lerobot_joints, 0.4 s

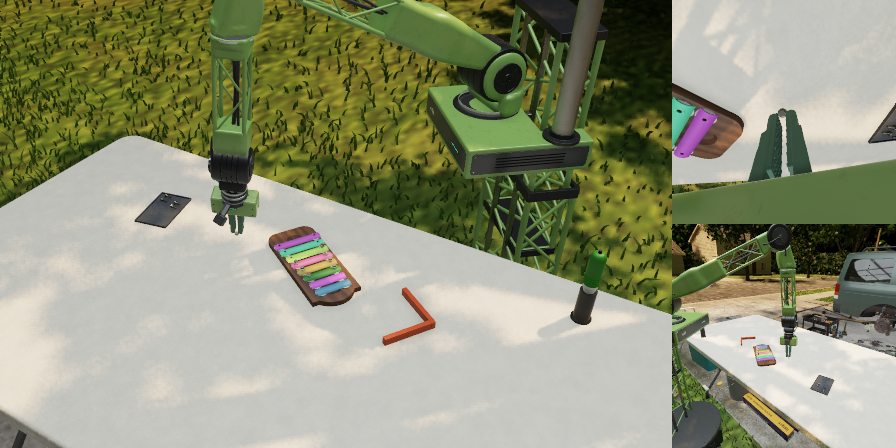R joints -14 58 118 -62 14 0, 734 111 50, 1 -22 -98, 96 -26 7, 8. Torso joints 791. Base. Camera 732 1566 1123, -14 -80 -59, -99 17 1
{"j1.pos": -13.8, "j2.pos": 57.6, "j3.pos": 117.9, "j4.pos": -61.8, "j5.pos": 14.2, "j6.pos": 0.2, "grip.pos": 8, "t1.pos": 790.9, "forward.pos": 0.0, "left.pos": 0.0, "turn_left.pos": 0.0}

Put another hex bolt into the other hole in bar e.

{"j1.pos": -12.5, "j2.pos": 56.5, "j3.pos": 123.0, "j4.pos": -71.1, "j5.pos": 0.9, "j6.pos": -4.0, "grip.pos": 0, "t1.pos": 790.9, "forward.pos": 0.0, "left.pos": 0.0, "turn_left.pos": 0.0}
